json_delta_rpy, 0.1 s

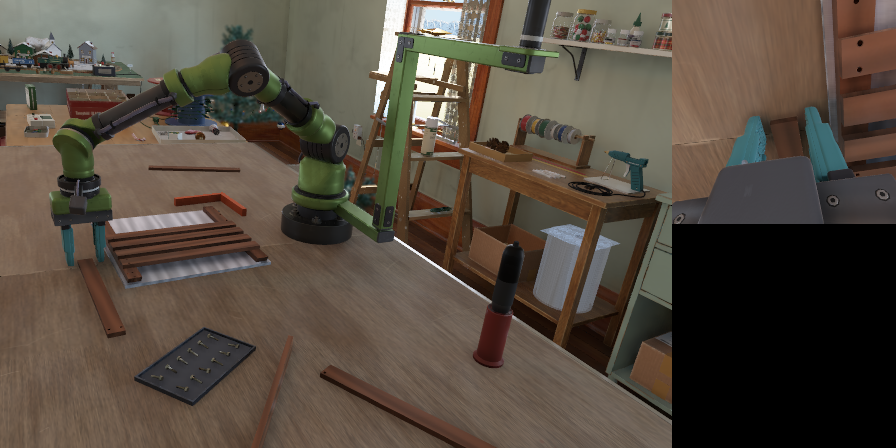R 506 37 17, -1 0 -100, -100 -6 1, 40. Camera 584 1042 476, -49 -80 -36, -87 48 11

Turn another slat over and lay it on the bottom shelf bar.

{"arm": {"position": {"x": 0.0, "y": 9.6, "z": 1.6}}}
